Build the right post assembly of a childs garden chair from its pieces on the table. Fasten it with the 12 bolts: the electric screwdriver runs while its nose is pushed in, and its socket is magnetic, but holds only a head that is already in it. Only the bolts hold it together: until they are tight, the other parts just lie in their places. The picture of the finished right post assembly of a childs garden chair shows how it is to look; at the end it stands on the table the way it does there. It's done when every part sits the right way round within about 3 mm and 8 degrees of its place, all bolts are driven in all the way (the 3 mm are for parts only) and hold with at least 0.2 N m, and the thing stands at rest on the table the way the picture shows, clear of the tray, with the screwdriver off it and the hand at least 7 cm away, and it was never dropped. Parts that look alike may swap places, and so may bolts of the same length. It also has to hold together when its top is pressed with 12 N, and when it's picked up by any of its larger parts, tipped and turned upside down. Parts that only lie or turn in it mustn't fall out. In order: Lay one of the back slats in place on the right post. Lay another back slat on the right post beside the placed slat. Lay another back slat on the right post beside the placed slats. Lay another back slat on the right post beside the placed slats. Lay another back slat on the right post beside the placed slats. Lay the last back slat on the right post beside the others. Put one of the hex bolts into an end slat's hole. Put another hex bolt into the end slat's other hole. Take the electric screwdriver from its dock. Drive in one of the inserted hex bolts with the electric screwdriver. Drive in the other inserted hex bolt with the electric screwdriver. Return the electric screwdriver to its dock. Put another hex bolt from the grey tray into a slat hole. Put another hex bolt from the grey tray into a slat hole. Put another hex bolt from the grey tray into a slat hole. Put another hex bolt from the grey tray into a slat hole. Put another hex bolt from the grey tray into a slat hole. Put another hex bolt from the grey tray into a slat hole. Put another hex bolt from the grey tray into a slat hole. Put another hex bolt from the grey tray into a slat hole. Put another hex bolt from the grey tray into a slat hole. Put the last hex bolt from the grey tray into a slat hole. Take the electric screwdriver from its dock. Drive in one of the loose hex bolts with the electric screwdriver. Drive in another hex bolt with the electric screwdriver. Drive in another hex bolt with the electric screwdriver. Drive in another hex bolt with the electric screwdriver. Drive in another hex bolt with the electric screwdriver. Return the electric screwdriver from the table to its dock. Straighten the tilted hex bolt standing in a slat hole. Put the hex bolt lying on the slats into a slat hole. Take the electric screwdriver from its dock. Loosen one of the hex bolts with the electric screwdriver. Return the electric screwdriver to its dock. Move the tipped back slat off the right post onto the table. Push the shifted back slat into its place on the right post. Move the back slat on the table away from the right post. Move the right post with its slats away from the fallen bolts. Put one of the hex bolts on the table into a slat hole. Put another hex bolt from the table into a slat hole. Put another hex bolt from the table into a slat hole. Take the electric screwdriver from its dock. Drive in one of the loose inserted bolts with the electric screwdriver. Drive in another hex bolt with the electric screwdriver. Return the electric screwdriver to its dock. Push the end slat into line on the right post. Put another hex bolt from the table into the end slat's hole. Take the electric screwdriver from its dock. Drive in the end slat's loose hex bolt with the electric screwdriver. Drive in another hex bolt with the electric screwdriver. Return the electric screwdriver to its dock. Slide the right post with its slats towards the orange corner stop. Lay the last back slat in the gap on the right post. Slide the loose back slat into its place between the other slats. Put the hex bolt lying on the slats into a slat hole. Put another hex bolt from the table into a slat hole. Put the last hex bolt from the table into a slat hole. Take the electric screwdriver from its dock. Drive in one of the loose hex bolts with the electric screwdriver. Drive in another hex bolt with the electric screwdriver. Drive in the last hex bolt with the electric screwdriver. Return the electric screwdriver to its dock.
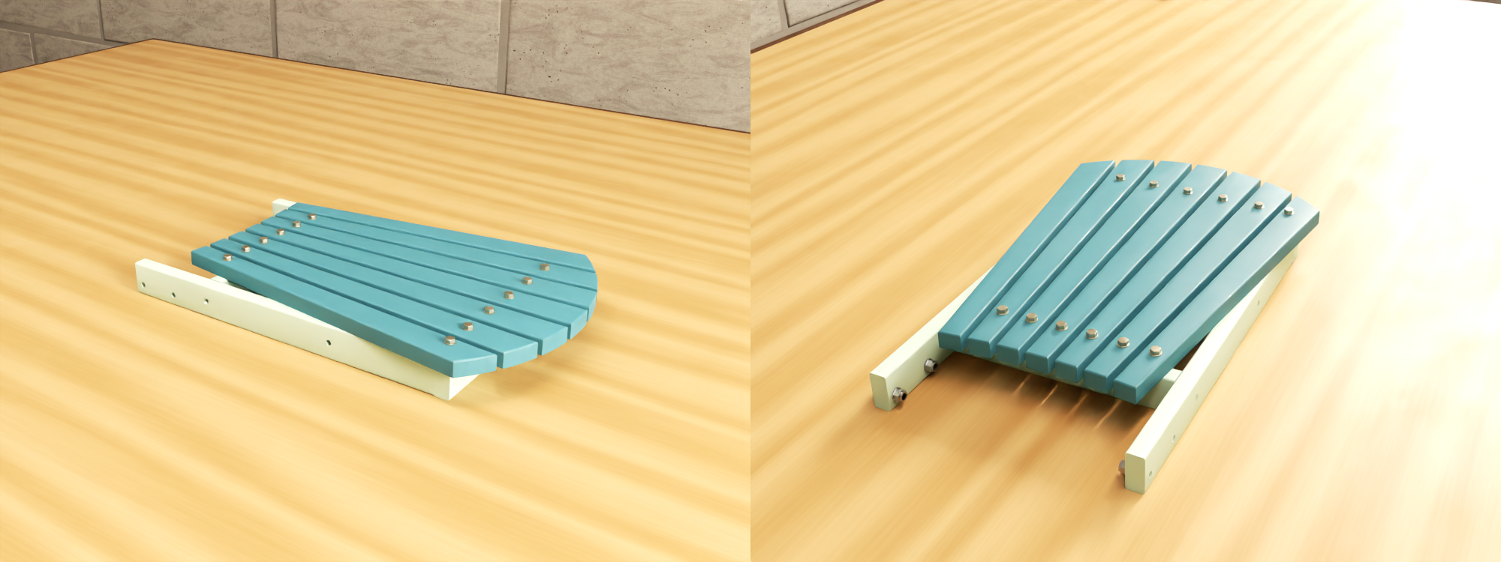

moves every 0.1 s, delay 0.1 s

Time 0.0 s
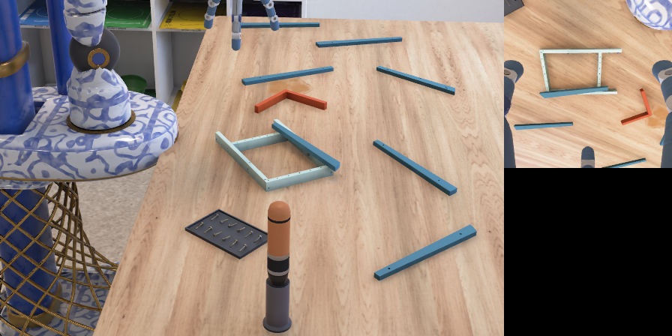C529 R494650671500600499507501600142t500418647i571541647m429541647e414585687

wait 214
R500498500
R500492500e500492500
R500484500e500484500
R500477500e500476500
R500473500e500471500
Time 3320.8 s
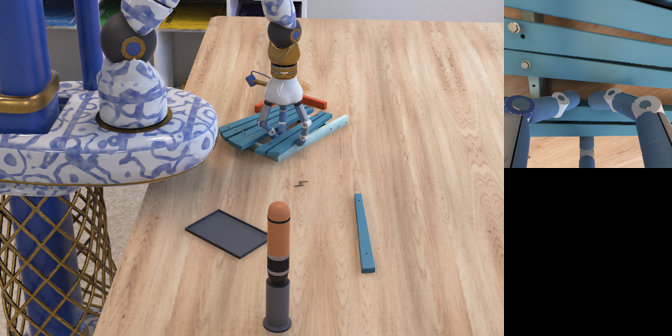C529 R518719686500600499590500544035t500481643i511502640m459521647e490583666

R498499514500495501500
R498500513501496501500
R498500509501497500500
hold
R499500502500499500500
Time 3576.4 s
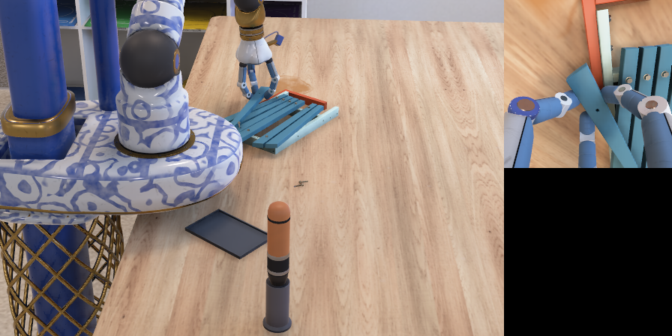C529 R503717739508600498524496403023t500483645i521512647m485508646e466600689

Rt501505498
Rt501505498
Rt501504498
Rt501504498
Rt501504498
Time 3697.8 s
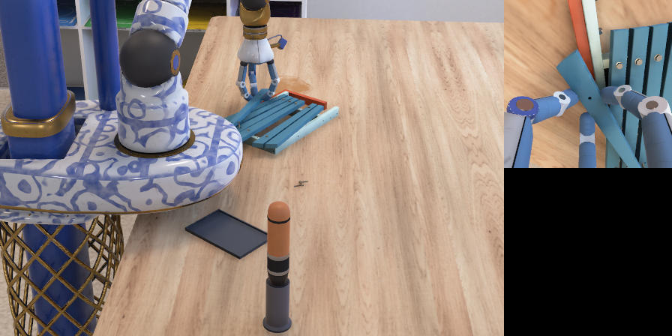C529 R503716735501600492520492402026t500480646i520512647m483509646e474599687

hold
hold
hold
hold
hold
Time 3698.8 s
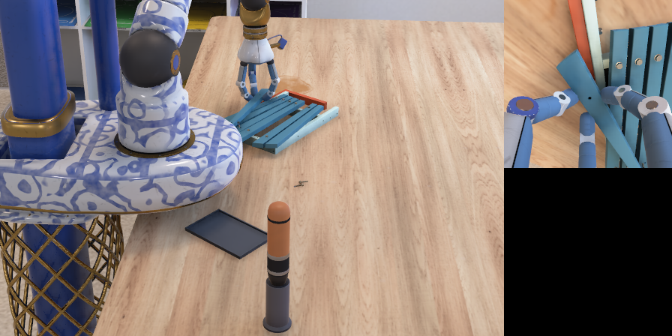C529 R503716735501600492520492402026t500480646i520512647m483509646e474599687

hold
hold
hold
hold
hold
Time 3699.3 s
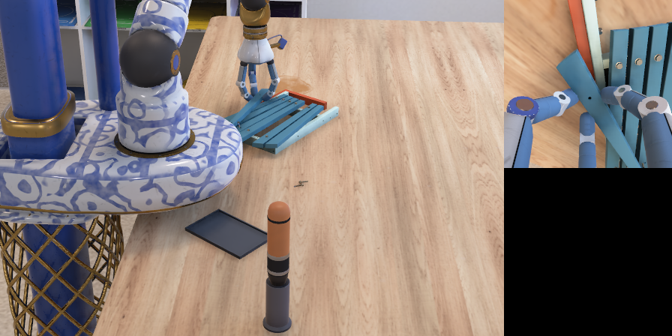C529 R503716735501600492520492402026t500480646i520512647m483509646e474599687

hold
R500500499
R500499499
hold
R500499500t500501499i495497498m503501499
Rt500501500i499499500m501500500
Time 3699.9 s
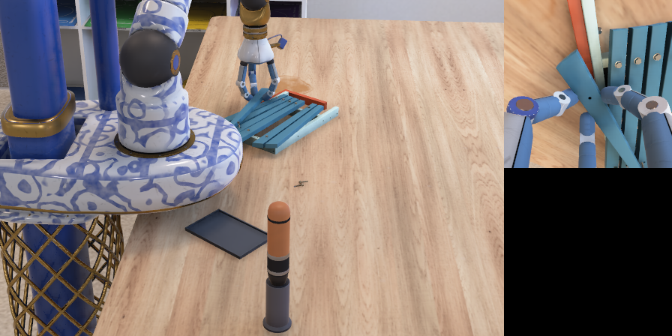C529 R503715735501600492520492402026t500480646i521512647m483509646e474599687

Rt500499500i501500500m499500500
Rt500498500i501501500m498501500
Rt500497500
Rt500498500i501500500
Rt500496500i503502500m497503500
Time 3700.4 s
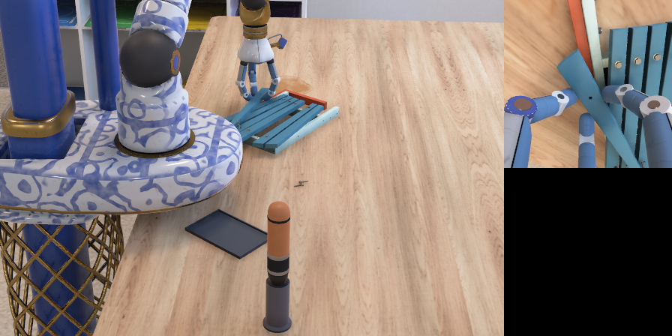C529 R503715735501600492520492402030t500478646i522513647m481509646e474599687

Rt500494500i506503499m494504500
Rm495504500
R500500500i506503500
hold
hold
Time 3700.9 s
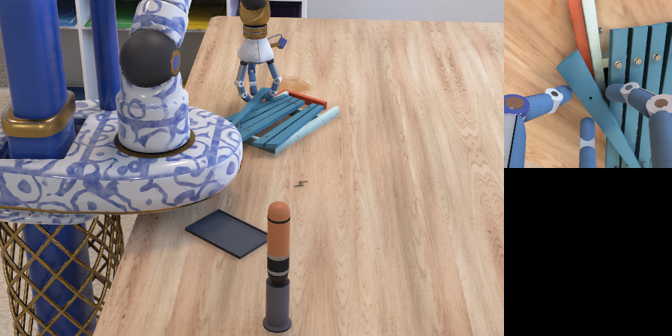C529 R503715735501600492520492402042t500472646i527515646m476513646e474599687

R500500500
hold
Rm499501501
Ri501501501
hold
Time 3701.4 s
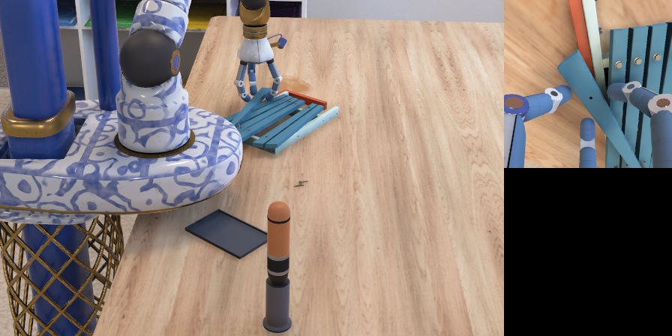C529 R503715735501600492520492402044t500471646i528516646m475514646e474599687

Ri500500501
hold
hold
Ri500500501
hold
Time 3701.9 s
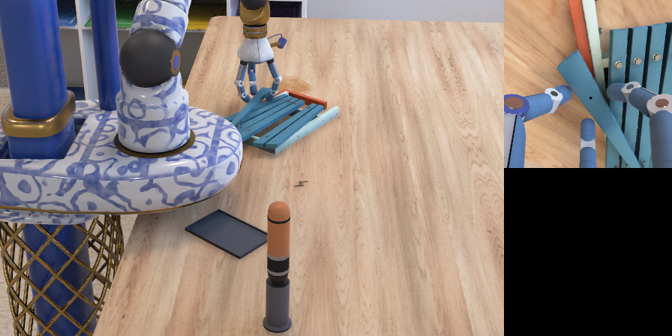C529 R503715735502600492520492402044t500471646i528516647m474515647e473599687

hold
Ri499500500
hold
hold
hold
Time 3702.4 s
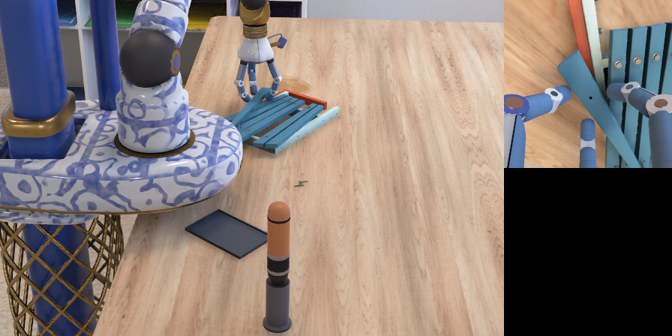C529 R503715735502600492520492402044t500471646i527516647m474515647e473599687

hold
Ri499499500
hold
hold
hold
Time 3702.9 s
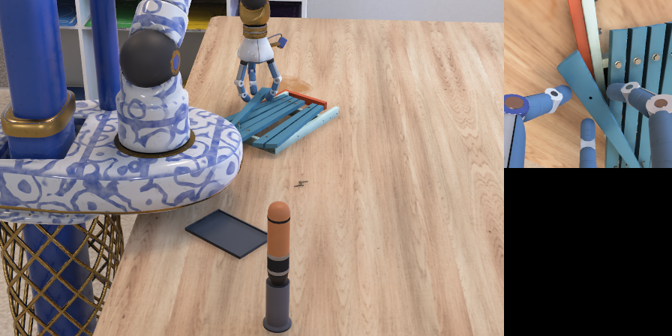C529 R503715735502600492520492402044t500471646i527516647m474515647e473599687

Ri498499500
hold
hold
hold
hold
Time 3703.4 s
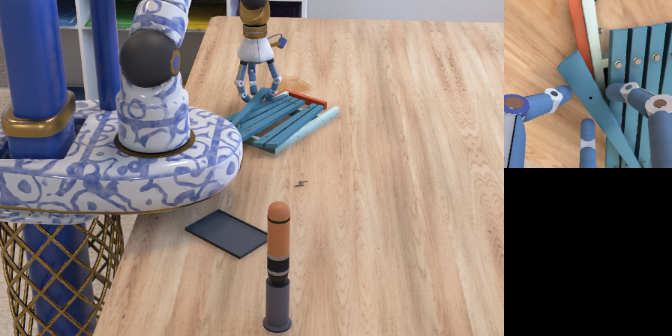C529 R503715735502600492520492402043t500471646i527515647m474515647e473599687

hold
hold
hold
Ri499499499
hold
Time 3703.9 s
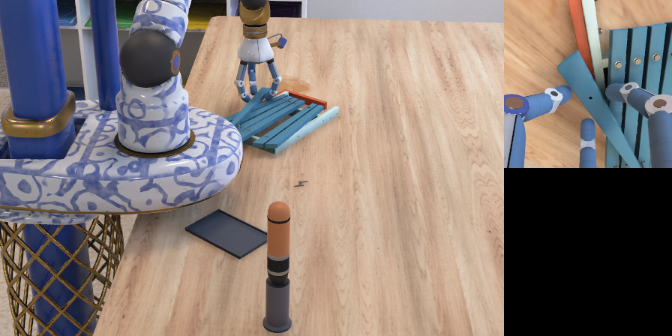C529 R503715735502600492520492402043t500471646i527515647m474515647e473599687

hold
hold
Ri501501501
Ri500500501
hold
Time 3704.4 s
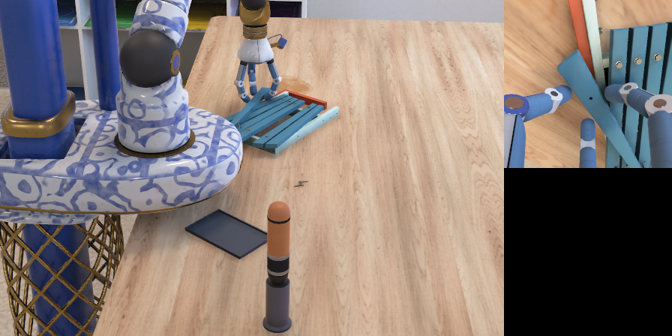C529 R503715735501600492520492402042t500471646i525514646m474515647e474599687

hold
hold
hold
hold
hold
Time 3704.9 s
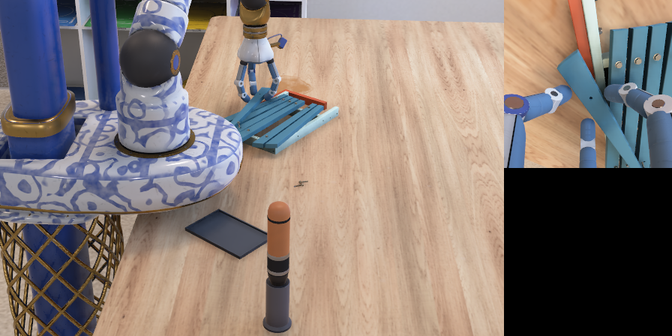C529 R503715735501600492520492402042t500471646i525514647m474515647e474599687

hold
hold
hold
hold
hold
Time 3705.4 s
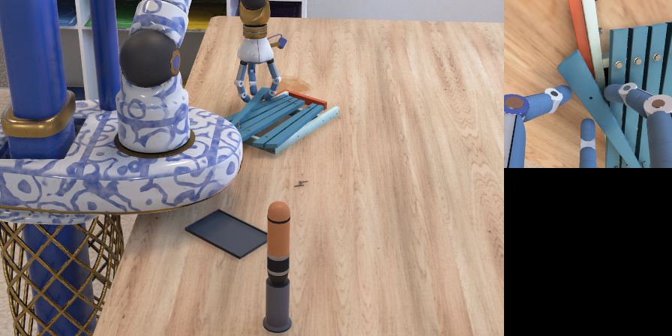C529 R503715735501600492520492402042t500471646i525514647m474515647e474599687

hold
hold
hold
hold
hold
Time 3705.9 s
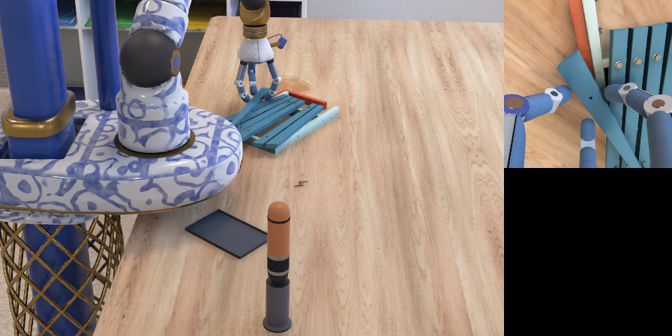C529 R503715735501600492520492402042t500471646i525514647m474515647e474599687

hold
hold
Ri500501500
hold
hold
hold
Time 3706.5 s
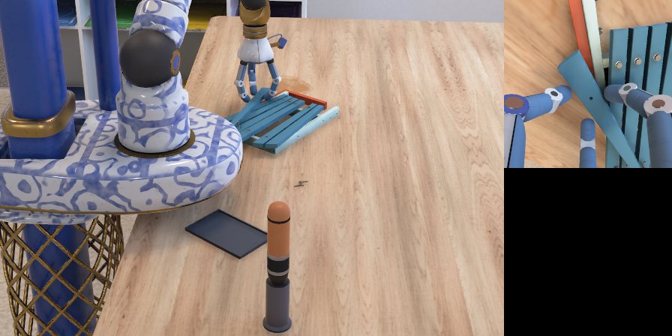C529 R503715735501600492520492402042t500471646i525515646m474515647e474599687

hold
hold
hold
Ri501500501
hold
hold
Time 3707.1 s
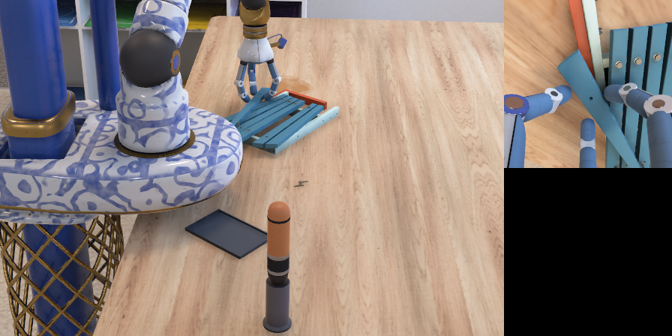C529 R503715735501600492520492402042t500471646i525514647m474515647e474599687

hold
hold
hold
hold
hold
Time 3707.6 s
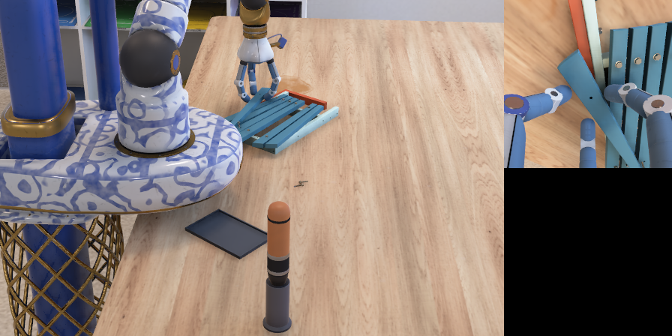C529 R503715735502600492520492402042t500471646i525514647m474515647e473599687

Ri501501500
hold
hold
R500499500
hold
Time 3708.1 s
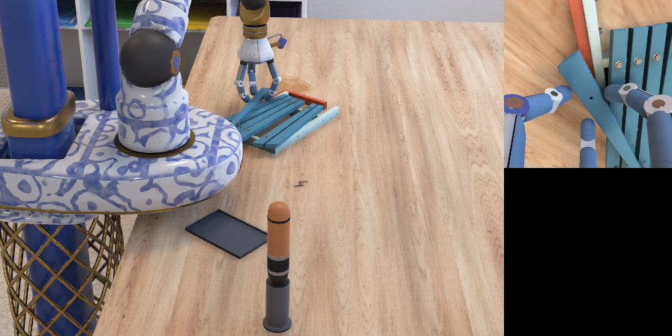C529 R503715735501600492520492402042t500471646i525515647m474515647e473599687

R501500502502501500500
R502500504503501499500i500499500
R503500505504502499500i500499500
R503500505504502499500
R503499505503502499500
